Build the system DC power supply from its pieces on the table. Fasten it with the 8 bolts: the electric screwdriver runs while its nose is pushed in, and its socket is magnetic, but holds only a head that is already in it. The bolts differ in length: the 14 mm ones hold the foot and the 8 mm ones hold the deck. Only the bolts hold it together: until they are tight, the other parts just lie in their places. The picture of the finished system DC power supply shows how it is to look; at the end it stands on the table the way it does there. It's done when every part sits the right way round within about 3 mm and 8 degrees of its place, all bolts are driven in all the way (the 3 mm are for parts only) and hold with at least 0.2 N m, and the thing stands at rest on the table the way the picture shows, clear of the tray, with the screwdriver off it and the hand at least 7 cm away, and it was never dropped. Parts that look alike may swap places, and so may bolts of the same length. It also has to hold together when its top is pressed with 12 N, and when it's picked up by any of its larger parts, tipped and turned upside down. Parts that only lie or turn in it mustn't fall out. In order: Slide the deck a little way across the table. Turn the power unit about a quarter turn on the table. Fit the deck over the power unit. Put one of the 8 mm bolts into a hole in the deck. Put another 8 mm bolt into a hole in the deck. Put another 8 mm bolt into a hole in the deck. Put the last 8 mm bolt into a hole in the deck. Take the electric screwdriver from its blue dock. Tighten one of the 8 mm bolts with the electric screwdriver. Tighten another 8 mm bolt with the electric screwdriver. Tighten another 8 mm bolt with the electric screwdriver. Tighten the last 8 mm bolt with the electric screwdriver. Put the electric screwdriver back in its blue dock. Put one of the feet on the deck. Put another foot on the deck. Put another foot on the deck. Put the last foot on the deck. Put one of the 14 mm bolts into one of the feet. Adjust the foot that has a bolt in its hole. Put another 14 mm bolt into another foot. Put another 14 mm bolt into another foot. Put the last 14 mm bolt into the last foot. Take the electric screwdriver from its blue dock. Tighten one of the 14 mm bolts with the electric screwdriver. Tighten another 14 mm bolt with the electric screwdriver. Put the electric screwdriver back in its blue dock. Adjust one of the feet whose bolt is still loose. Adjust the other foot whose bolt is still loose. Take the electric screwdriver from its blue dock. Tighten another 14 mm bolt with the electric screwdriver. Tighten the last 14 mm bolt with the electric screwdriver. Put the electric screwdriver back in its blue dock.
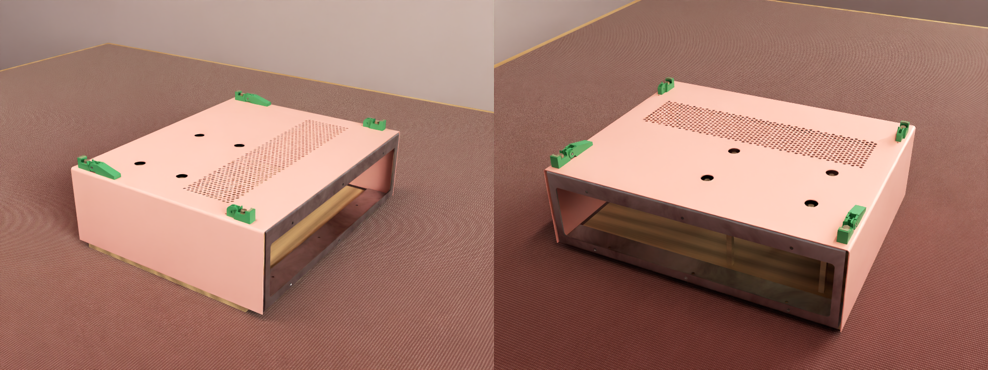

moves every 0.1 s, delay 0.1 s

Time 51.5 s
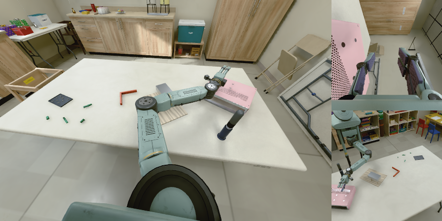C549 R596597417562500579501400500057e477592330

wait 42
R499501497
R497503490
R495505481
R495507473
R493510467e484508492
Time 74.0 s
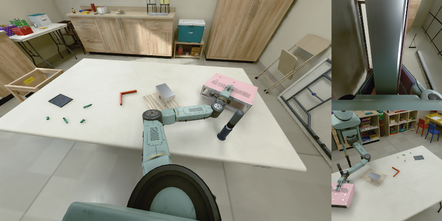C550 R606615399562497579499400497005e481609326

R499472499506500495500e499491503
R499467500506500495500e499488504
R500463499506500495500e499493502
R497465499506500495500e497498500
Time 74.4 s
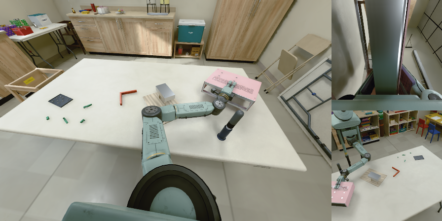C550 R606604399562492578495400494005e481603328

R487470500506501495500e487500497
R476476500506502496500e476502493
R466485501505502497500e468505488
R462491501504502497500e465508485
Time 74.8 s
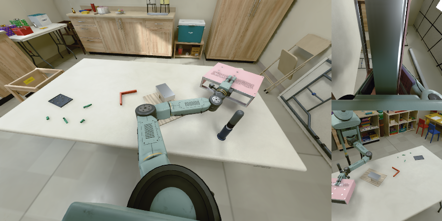C550 R597597399565488575493401490004e471601326

R462494501503502498500e466510483
R462493502503502498500e468510481
R464492502503502497500e472512480
R465492501503502497500e474515479
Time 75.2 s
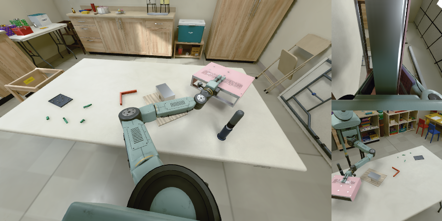C550 R580597400569488571493401491005e455601319

R464493501503502497500e474516477
R462492501503502497500e476517476
R462492501503502497500e478520474
R463492501502501496500e482521474
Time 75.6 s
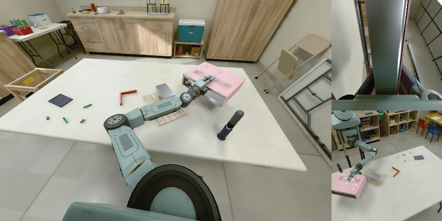C550 R564597400573489567493401491004e443602309

R463493501502501496500e485524474
R464494501503502497500e487525474
R463494501503502497500e490526474
R463493501502501496500e492524475
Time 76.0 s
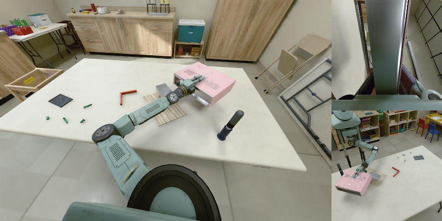C550 R549597400577489563493401491004e436607299

R461493500502502495500e491522475
R450495499501504496500e490524470
R438493500501506498500e488518466
R431486500501507500500e490515463
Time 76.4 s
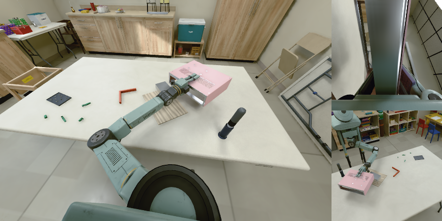C550 R539592400576483562487401489005e431605295

R434485499500507502500e498518463
R442488500499507504500e507519468
R459489501500505502500e521532477
R466490501500505501500e527540481
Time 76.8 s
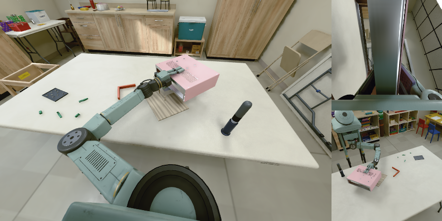C550 R516581400582484556488401490004e422589287

R462488502500504501500e529539482
R460487502500503501500e531538484
R460487502500503501500e532537486
R463489502500503501500e534535490
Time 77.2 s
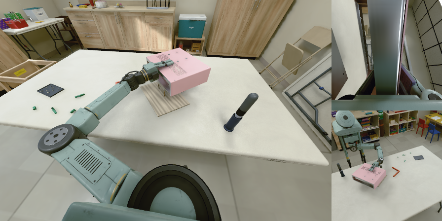C550 R499571401585484550487401491004e419579284

R463489501500502501500e534534492
R466490501500501500500e534532494
R469490500501501500500e534530496
R475491500501500499500e533526497
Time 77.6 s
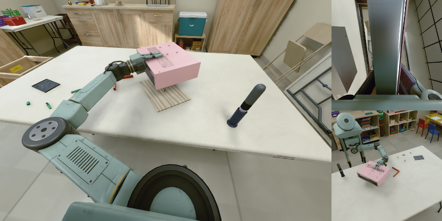C550 R485561401589487544489401493004e419569284

R482491500501499498500e532524497
R489490500e530520497
R494490500e530515498
Re530513498
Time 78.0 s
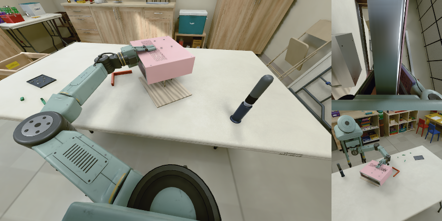C550 R479554401589487544490401491004e420565284

R499492498e530514498
Re530514498
Re530514498
R500492498498500496500e530514498
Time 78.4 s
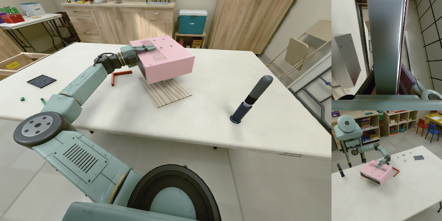C550 R479554401589487544490401491004e420565284

R501495498e502478497
R501495498498500496500e502478497
Re500497499
Re499506500
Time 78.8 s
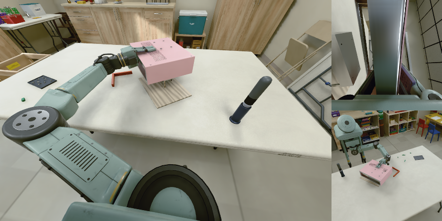C550 R479556401589488545490401494004e420559283

hold
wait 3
R500493499
hold
hold
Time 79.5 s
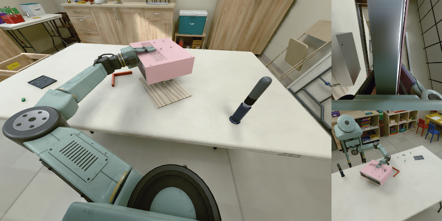C550 R479556401589488545490401494004e420559283

hold
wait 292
R501493496
R502494491502499496500e497494491
R502493485
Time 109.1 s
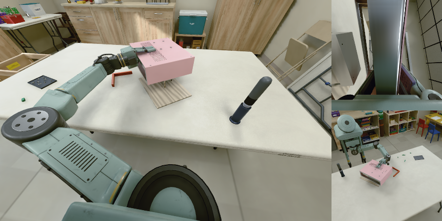C550 R479556400588487546489401494004e420558281

R503493480501500497500
R504493478501500497500e496487480
R505494476502499497500
R505494476e497486479
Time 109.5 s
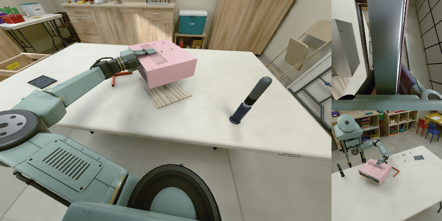C549 R481556391586488549490401494004e418551271

R504494477502500497500
R504498481e499490485
R503506486
R502511492
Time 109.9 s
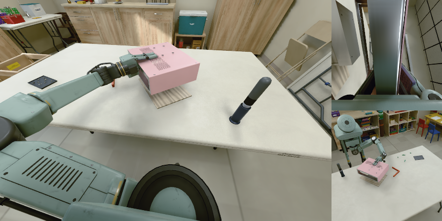C549 R482559383586488550490401494004e417546265

R501514497e495514499
R501514499e495516500
R501514499e495517501
R500512499501500497500e496514501
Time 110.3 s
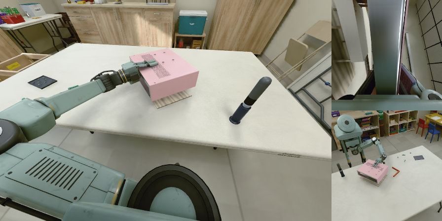C550 R482567382586488549490401494004e416550265

R500509499501500498500e497509500
R500507499500500500500e499505499
R501505499500500501500e500501500
R501504500500500501500e500500500
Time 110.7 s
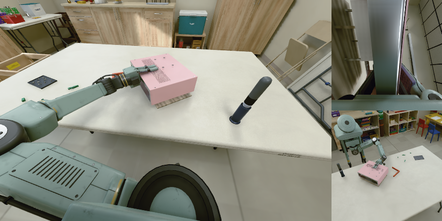C550 R482573382586493550494400497004e417549266

R500503499500500500500e499501500
R500502499e499504499
R499498499501500498500e498504498
Re498504497
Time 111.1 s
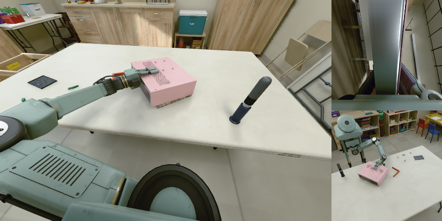C550 R482576382587496550497400498004e417548266

Re498504497
Re498505497
Re498505497
Re498505497
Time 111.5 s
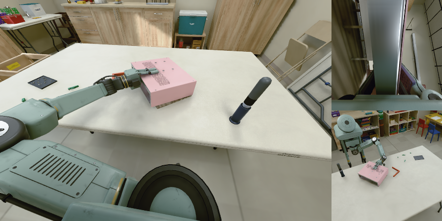C550 R482576382587496550497400498004e417548267

Re498504497
Re498504497
Re498504497
Re498505497
Re498505497
Re498504497
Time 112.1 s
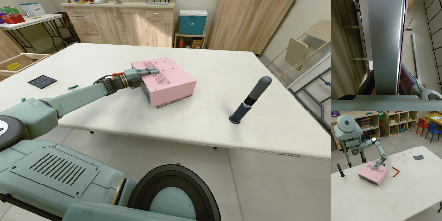C550 R482575382587497550497400498004e417548266

Re498504497
Re498504497
Re498504497
Re498504497
Re498504497
Re498504497
Re498504497
Re498504497
Re498504497
Re498504497
Re498504497
Re498504497
Re498504497
Re498504497
Re498504497
Re498504497
Re498504497
Re498504497
Re498504497
Re498504497
Re498504497
Re498504497
Re498504497
Re498504497
Re498504497
Re498504497
Re498504497
Re498504497
Re498504497
Re498504497
Re498504497
Re498504497
Re498504497
Re498504497
Re498504497
Re498504497
Re498504497
Re498504497
Re498504497
Re498504497
Re498504497
Re498504497
Re498504497
Re498504497
Re498504497
Re498504497
Re498504497
Re498504497
Re498504497
Re498504497
Re498504497
Re498504497
Re498504497
Re498504497
Re498504497
Re498504497
Re498504497
Re498504497
Re498504497
Re498504497
Re498504497
Re498504497
Re498504497
Re498504497
Re498504497
Re498504497
Re498504497
Re498504497
Re498504497
Re498504497
Re498504497
Re498504497
Re498504497
Re498504497
Re498504497
Re498504497
Re498504497
Re498504497
Re498504497
Re498504497
Re498504497
Re498504497
Re498504497
Re498504497
Re498504497
Re498504497
Re498504497
Re498504497
Re498504497
Re498504497
Re498504497
Re498504497
Re498504497
Re498504497
Re498504497
Re498504497
Re498504497
Re498504497
Re498504497
Re498504497
Re498504497
Re498504497
Re498504497
Re498504497
Re498504497
Re498504497
Re498504497
Re498504497
Re498504497
Re498504497
Re498504497
Re498504497
Re498504497
R499495499e498504497
Re498504497
R500495499502499498500e497504497
Re497505497
R501495499e498505497
Re498506497
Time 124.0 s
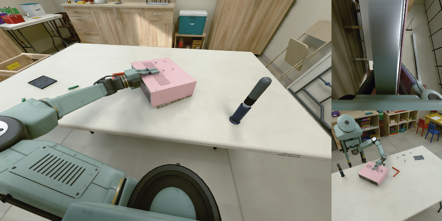C550 R483576382587497550498400498004e417548266

R501494499e498505498
Re497505498
Re497506498
Re497507498
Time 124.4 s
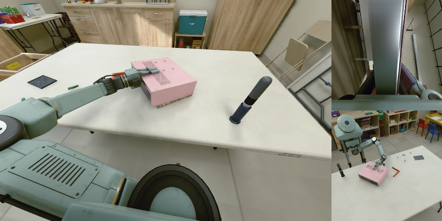C550 R483575382586497551498400498004e417547266

Re497506498
Re498506498
Re497506498
Re497506498
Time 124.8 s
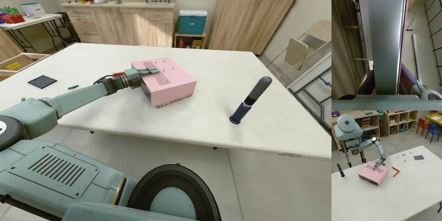C550 R483575382586497551498400498004e417547266

Re498506498
Re498507498
Re498506498
Re498506498
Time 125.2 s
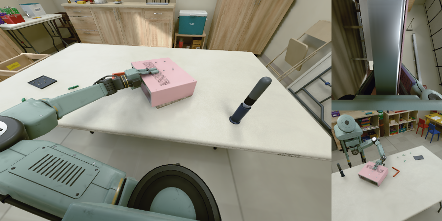C550 R483575382586497550498400498004e417548266

Re497506498
Re497506498
Re497506498
Re497506498
Re497506498
Re497506498
Re497506498
Re497506498
Re497506498
Re497506498
Re497506498
Re497506498
Re497506498
Re497506499
R501495500e497506499
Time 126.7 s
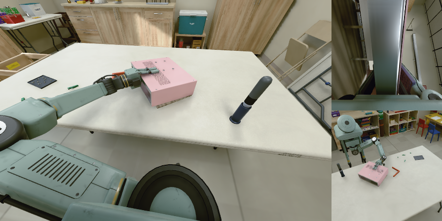C550 R483575382586497550498400498004e417548266

Re497507499
Re497507498
Re498506498
Re498506498
Re498506498
Re498506498
Re498506498
Re498506498
Re498506498
Re498506498
Re498506498
Re498506498
Re498506498
Re498506498
Re498506498
Re498506498
Re498506498
Re498506498
Re498506498
Re498506498
Re498506498
Re498506498
Re498506498
Re498506498
Re498506498
R501494499e498506499
Re498506499
Re498506499
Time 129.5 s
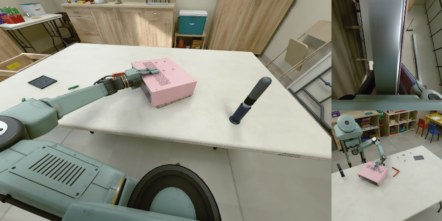C550 R483576382586497551498400498004e417548266

Re498507499
Re497507499
Re497507499
Re498507499
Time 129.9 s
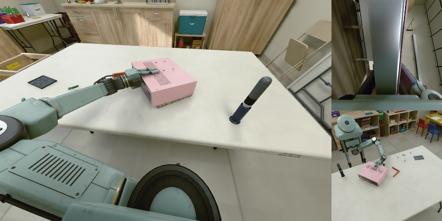C550 R483576382586497551498400498004e417548266

Re498507499
Re497506499
Re497506499
Re498507499
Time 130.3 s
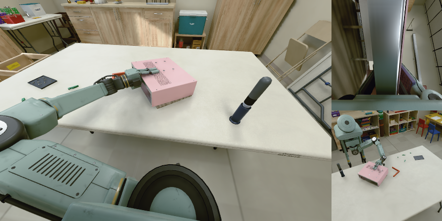C549 R483576382586497551498400498004e417548266

Re498507499
Re497507499
Re497507499
Re498507499
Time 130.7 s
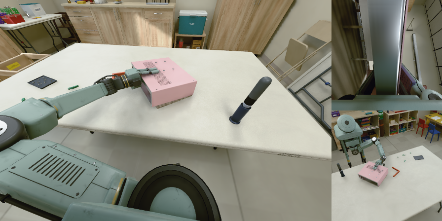C549 R483576382586497551498400498004e417548266

Re498507499
Re497506499
Re497506499
Re498507499
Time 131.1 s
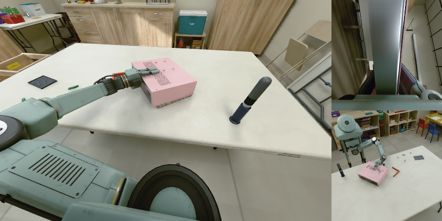C549 R483576382586497551498400498004e417548266

Re498507499
Re498507499
Re497507499
Re497507499
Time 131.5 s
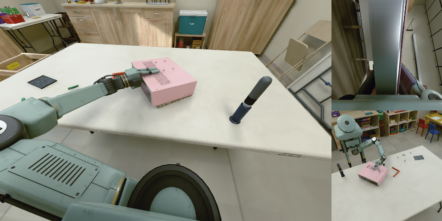C550 R483576382586497551498400498004e417548266

Re498506499
Re498507499
Re497507499
Re497507499
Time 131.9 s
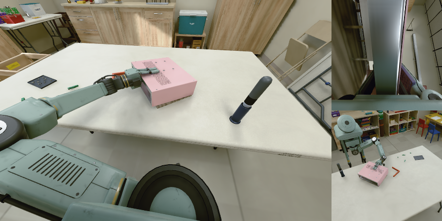C550 R483576382586497551498400498004e417548266

R500495499e497507499
R501498499e497508499
R501499499e498508500
R501500499e499506501
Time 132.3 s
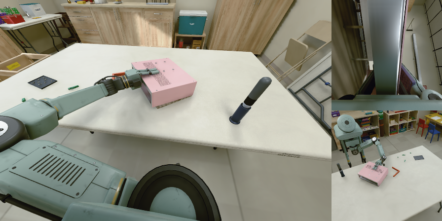C550 R483577382586497551498400498004e417548267

R500499499e499503501
R500499499e500501502
R500501499e500501501
R500501499e499503501
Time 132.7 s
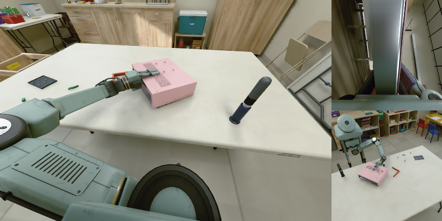C549 R483578382586495551496400497004e417548268

R500502500e499502500
R500501500e500500500
R501501500e501499500
R501500500e501498499
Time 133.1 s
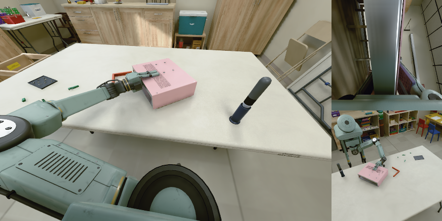C549 R483579382586493550494400496004e417550268

R500500500e500497499
Re500497499
Re501497499
Re501497498
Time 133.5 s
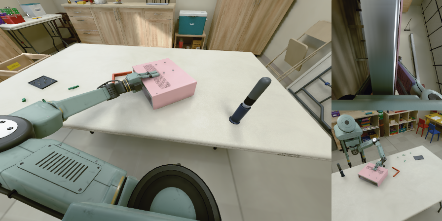C549 R483580382586494550494400497004e417550269

Re501497498
Re500497498
Re500497498
Re500496499
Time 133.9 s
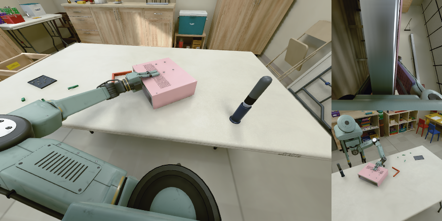C549 R483579382586494550494400497004e417550268

Re500496499
Re500497498
Re500498498
Re501497498
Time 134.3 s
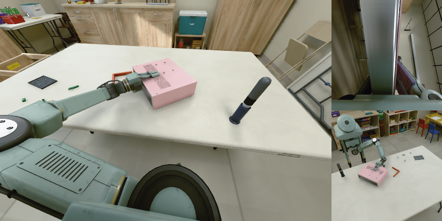C549 R483580382586494550495400497004e417550268

Re501497498
Re500498498
Re500497498
Re500497498
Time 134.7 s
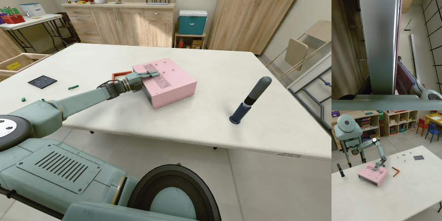C549 R483580382586494550495400497004e417550268

Re501497498
Re500497498
Re500497498
Re500497498
Re500497498
Re500497498
Re500497498
Re500497498
Re500497498
Re500497498
Re500497498
Re500497498
Re500497498
Re500497498
Re500497498
Re500497498
Re500497498
Re500497498
Re500497498
Re500497498
Re500497498
Re500497498
Re500497498
Re500497498
Re500497498
Re500497498
Re500497498
R500501499499500504538e500497498
hold
R500500500499500502500
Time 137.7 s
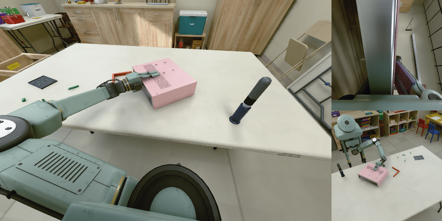C549 R483580382586496550497400497012e417550268

hold
hold
hold
hold
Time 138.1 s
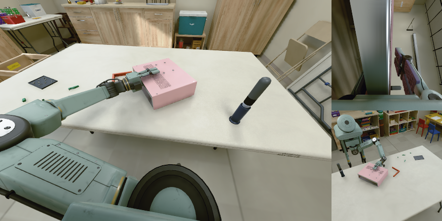C549 R483580382586497550498400498044e417549268

hold
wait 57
R499500499500500500504
R495500497
R489500493
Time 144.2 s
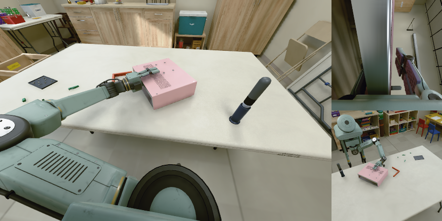C549 R483580382586497550498400498048e417549268

R481501489
R475501485
R471501483
R470501483500500500505
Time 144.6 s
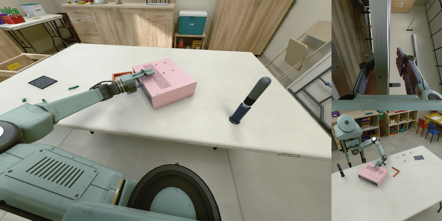C549 R474581377586497550498400498048e416547261

R470501483e497502484
R470500483500500500506
R474495485
R478488488
